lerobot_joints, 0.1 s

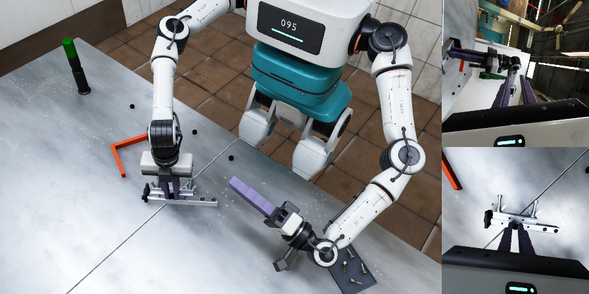R joints 90 3 -112 45 -74 75 7, 597 -66 798, 0 0 -100, -55 83 0, 15. L joints 58 37 -74 51 8 81 -3, 568 126 989, 7 -93 35, 35 36 87, 26. Torso joints 311. Base. Camera 1000 405 1723, -52 -38 -76, -60 80 1
{"right_j1.pos": 90.3, "right_j2.pos": 2.8, "right_j3.pos": -112.0, "right_j4.pos": 44.9, "right_j5.pos": -74.1, "right_j6.pos": 75.0, "right_j7.pos": 6.6, "right_grip.pos": 12, "left_j1.pos": 57.9, "left_j2.pos": 37.3, "left_j3.pos": -74.4, "left_j4.pos": 51.3, "left_j5.pos": 8.4, "left_j6.pos": 81.2, "left_j7.pos": -2.5, "left_grip.pos": 20, "t1.pos": 311.3, "forward.pos": 0.0, "left.pos": 0.0, "turn_left.pos": 0.0}

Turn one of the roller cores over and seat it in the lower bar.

{"right_j1.pos": 90.2, "right_j2.pos": 2.8, "right_j3.pos": -112.0, "right_j4.pos": 45.0, "right_j5.pos": -74.1, "right_j6.pos": 75.0, "right_j7.pos": 6.6, "right_grip.pos": 20, "left_j1.pos": 57.9, "left_j2.pos": 37.3, "left_j3.pos": -74.4, "left_j4.pos": 51.3, "left_j5.pos": 8.4, "left_j6.pos": 81.1, "left_j7.pos": -2.5, "left_grip.pos": 20, "t1.pos": 311.3, "forward.pos": 0.0, "left.pos": 0.0, "turn_left.pos": 0.0}
